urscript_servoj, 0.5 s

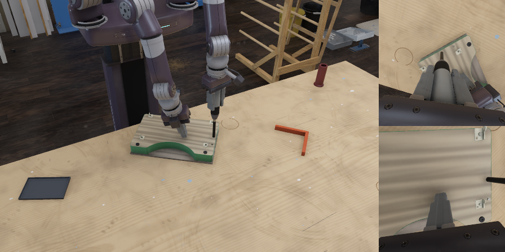R joints -20 57 48 60 65 18 -9, 419 12 65, 1 31 -95, 55 79 26, 0. L joints -11 43 29 83 -1 25 -157, 471 113 197, 0 1 -100, 21 -98 -1, 32. Torso joints 857. Base. Camera 1332 -429 899, -70 36 -62, 46 89 -1
servoj([-0.3564, 0.9978, 0.8355, 1.0540, 1.1431, 0.3185, -0.1602]) # right
rq_move(255) # right
servoj([-0.1865, 0.7566, 0.4979, 1.4546, -0.0156, 0.4324, -2.7356]) # left
rq_move(169) # left
set_torso([0.857])
set_base([0.000, 0.000, 0.0000])

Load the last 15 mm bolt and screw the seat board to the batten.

servoj([-0.3563, 0.9992, 0.8332, 1.0547, 1.1410, 0.3186, -0.1582]) # right
servoj([-0.1874, 0.7568, 0.5009, 1.4565, -0.0165, 0.4271, -2.7341]) # left
rq_move(196) # left
